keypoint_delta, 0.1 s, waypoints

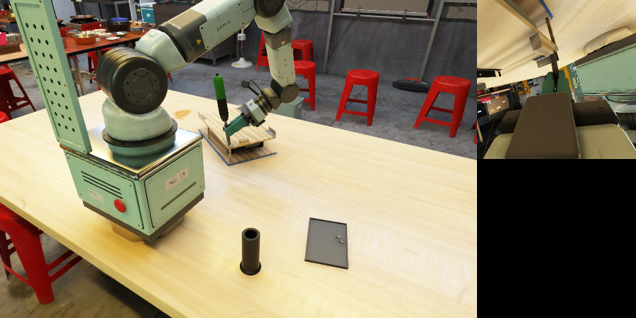R -35 457 944, -80 56 -20, 16 -12 -98, 11. Camera 579, 0 51 86, 100 1 0

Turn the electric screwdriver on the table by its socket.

R501501500501498489497501510
